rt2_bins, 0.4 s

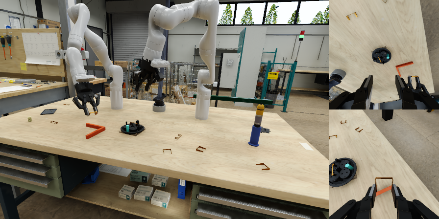R 547 -193 136, 29 49 -82, 86 -51 0, 34. L 502 68 266, -21 -34 -92, 86 -51 0, 49. Camera 1278 377 410, -93 -24 -29, -26 96 3

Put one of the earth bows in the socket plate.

0 122 181 136 154 114 175 180 139 117 117 110 139 182 108
